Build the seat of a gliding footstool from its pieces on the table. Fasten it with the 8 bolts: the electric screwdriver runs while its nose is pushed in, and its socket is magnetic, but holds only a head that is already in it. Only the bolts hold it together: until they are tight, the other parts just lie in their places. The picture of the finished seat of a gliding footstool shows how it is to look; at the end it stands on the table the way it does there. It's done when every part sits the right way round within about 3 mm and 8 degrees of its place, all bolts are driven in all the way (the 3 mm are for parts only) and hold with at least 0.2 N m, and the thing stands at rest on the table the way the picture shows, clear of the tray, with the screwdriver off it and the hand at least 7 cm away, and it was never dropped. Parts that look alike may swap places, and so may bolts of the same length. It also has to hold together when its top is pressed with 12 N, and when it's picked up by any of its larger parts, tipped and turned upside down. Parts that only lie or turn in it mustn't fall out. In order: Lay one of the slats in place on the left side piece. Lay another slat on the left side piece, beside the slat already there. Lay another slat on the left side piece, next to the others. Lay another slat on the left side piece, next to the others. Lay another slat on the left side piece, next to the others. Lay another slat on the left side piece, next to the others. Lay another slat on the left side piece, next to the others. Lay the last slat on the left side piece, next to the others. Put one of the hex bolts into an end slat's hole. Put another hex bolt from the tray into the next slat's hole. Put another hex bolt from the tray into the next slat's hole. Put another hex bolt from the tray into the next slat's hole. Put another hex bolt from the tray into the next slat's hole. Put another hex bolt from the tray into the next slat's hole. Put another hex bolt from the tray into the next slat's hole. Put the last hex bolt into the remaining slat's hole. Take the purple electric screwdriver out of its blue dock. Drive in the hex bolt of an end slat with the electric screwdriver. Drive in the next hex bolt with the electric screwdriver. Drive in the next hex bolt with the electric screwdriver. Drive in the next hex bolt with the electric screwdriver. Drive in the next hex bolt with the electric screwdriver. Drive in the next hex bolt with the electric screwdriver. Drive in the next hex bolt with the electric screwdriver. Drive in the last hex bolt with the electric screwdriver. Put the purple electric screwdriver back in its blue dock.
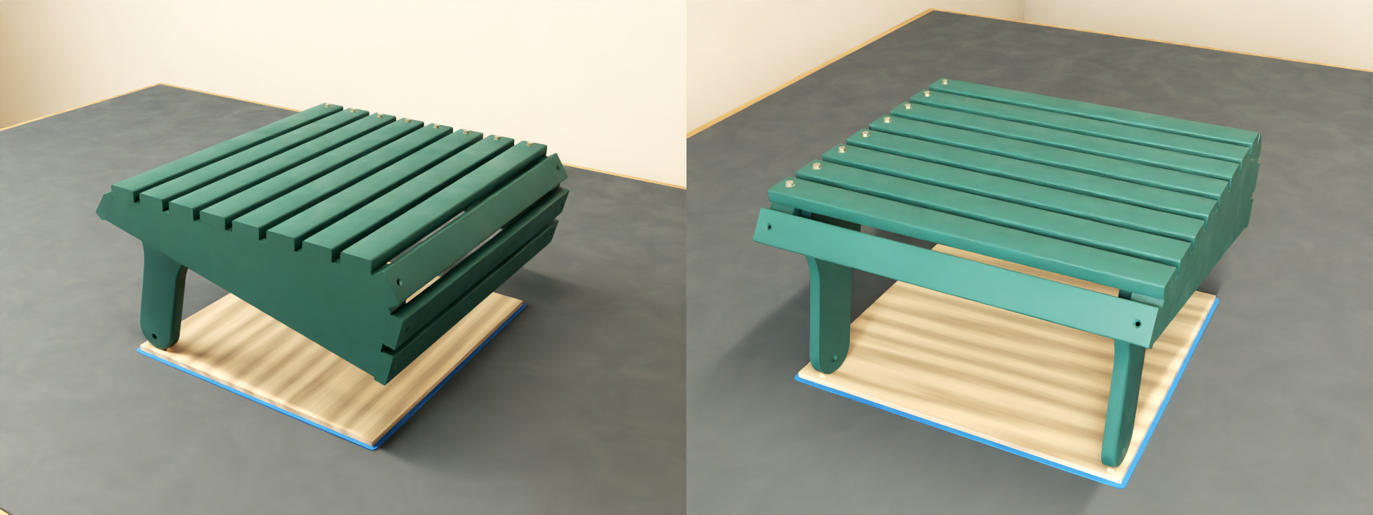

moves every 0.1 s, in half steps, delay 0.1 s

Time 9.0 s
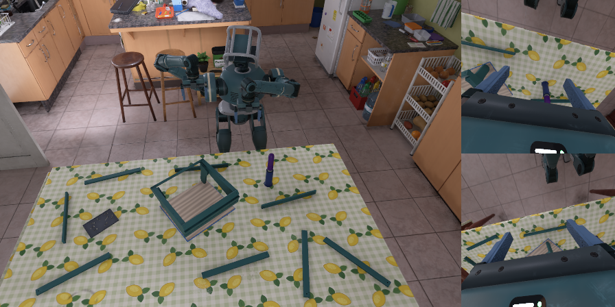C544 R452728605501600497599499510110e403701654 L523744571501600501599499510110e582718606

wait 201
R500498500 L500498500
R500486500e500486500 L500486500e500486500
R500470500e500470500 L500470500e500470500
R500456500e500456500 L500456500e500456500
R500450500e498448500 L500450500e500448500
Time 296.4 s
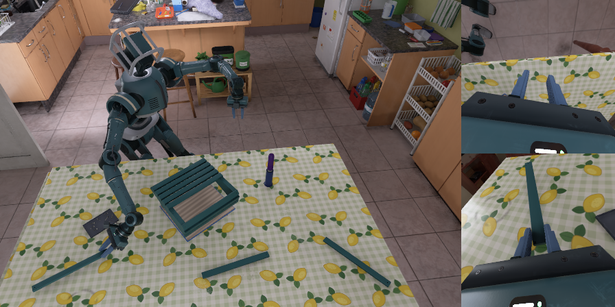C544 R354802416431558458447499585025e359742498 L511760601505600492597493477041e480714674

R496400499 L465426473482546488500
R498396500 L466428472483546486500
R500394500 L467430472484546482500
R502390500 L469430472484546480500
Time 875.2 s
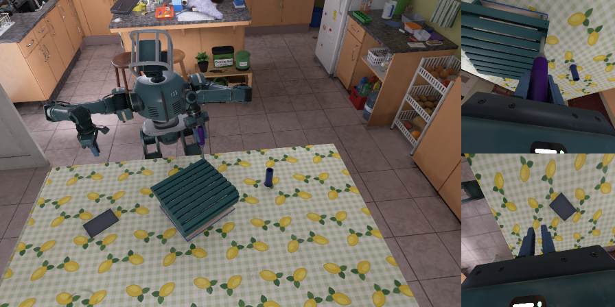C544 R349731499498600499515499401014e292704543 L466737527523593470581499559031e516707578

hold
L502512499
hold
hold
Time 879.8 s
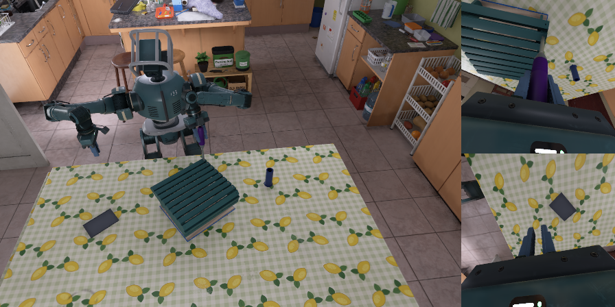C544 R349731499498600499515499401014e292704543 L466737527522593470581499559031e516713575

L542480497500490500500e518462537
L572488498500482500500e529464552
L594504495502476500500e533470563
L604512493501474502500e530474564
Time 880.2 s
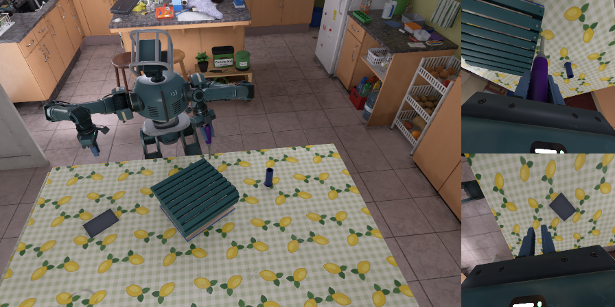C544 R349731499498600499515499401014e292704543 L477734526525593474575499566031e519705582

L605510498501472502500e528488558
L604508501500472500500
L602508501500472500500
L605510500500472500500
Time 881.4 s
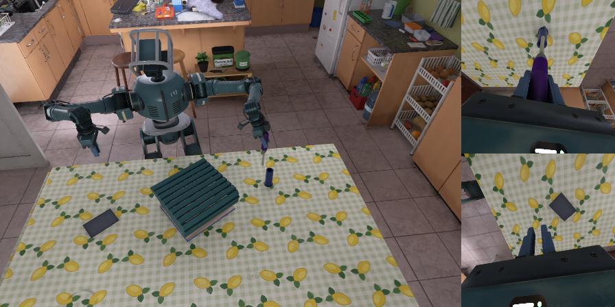C544 R349731499498600499515499401014e292704543 L546744524536593493521499598031e530709601

L538520496499492498500
L515524499
L502514499500500500500
hold
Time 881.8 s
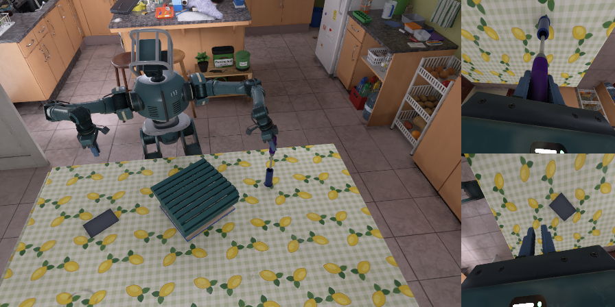C544 R349731499498600499515499401014e292704543 L553749524537593495516499599031e530711600

hold
hold
hold
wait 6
L500510502
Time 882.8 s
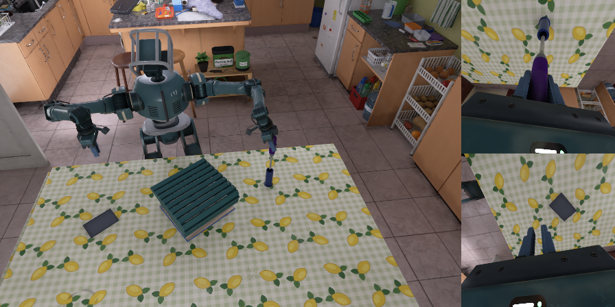C544 R349731499498600499515499401014e292704543 L553749524537593495516499599031e530712600

L500530502
L500548502
L500554502
L498556500
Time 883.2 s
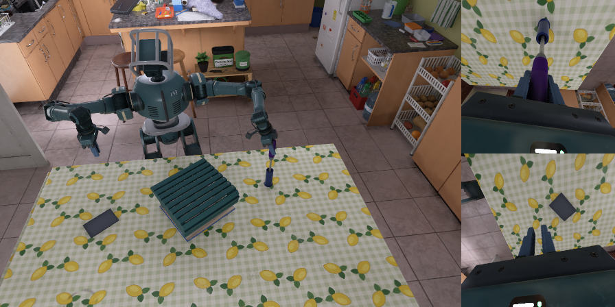C544 R349731499498600499515499401014e292704543 L553757524537593495516499599031e531714601

L500556500
L500556500
L500556500
L498548500
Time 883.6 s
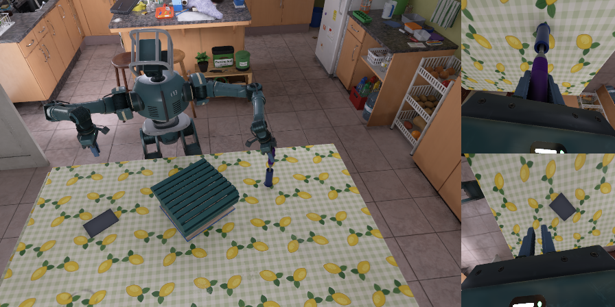C544 R349731499498600499515499401014e292704543 L553769524537593495516499599031e532719601

L498536500
L498526500
L500522502
L500514502e500498500
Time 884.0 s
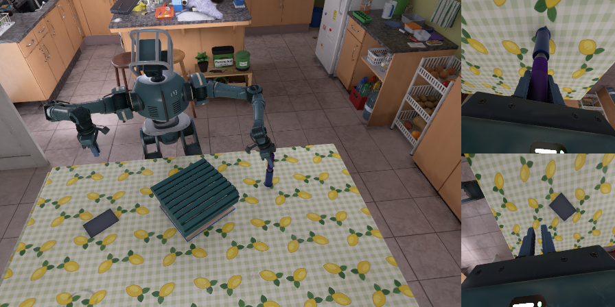C544 R349731499498600499515499401014e292704543 L553778524537593495516499599031e532722601

L500506502
hold
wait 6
L500504502502500500522
hold
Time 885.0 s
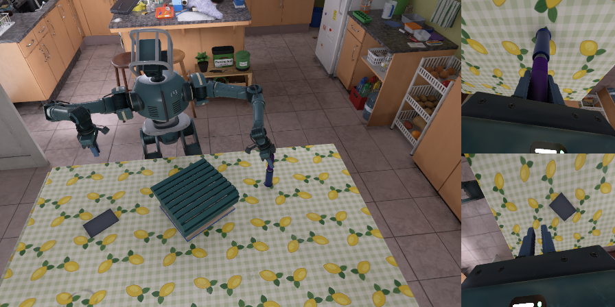C544 R349731499498600499515499401014e292704543 L553779524537593495516500599031e532722601

hold
hold
L500498500
L500484500
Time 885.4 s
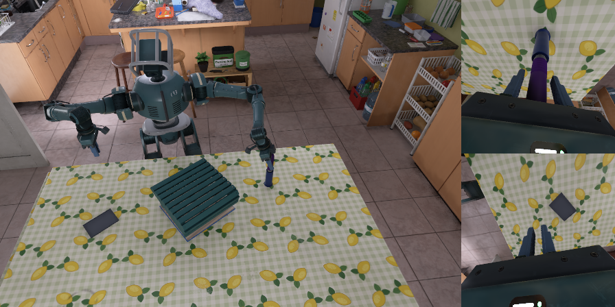C544 R349731499498600499515499401014e292704543 L553779524537593495516499599053e532722601

L500466498
L499440498
L497420497
L498414500
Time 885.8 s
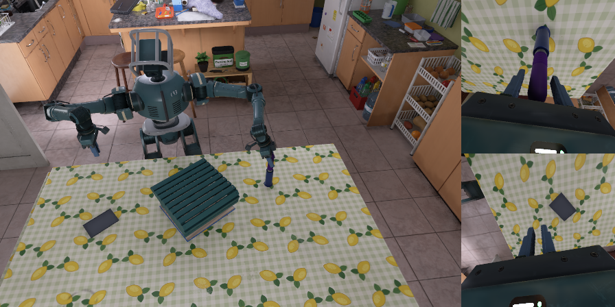C544 R349731499498600499515499401014e292704543 L553772524537593495516499599053e532719601

L502420500
L504436499
L502456499
L500476500
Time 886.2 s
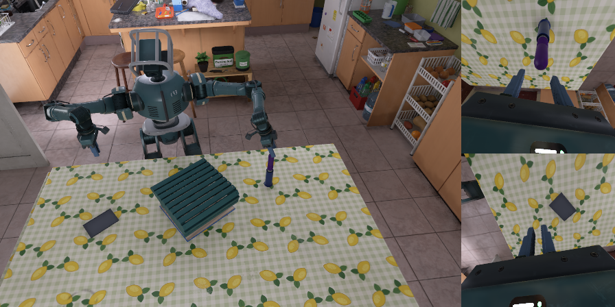C544 R349731499498600499515499401014e292704543 L553755523537593495516499599053e531714600

hold
hold
hold
hold
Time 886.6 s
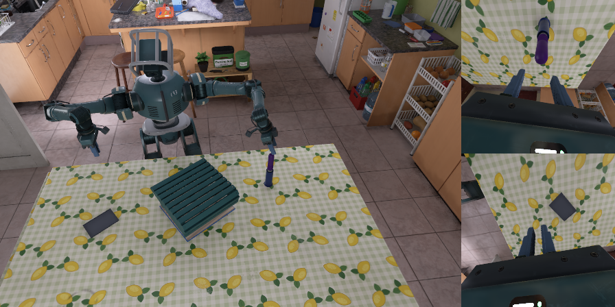C544 R349731499498600499515499401014e292704543 L553752523537593495516499599053e531713600

hold
hold
hold
hold
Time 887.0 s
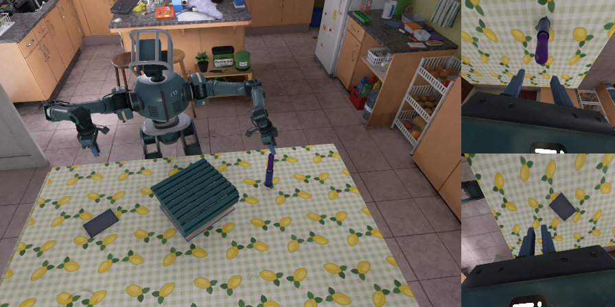C544 R349731499498600499515499401014e292704543 L553752523537593495516499599053e531713600

hold
hold
hold
hold
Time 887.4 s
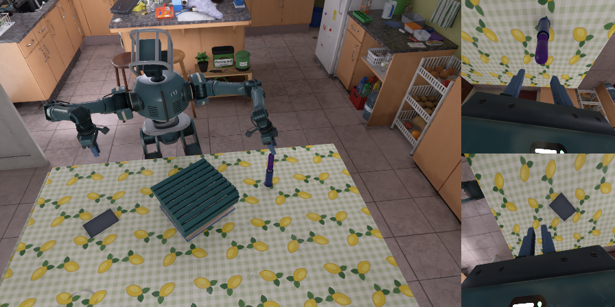C544 R349731499498600499515499401014e292704543 L553752523537593495516499599053e531713600

done
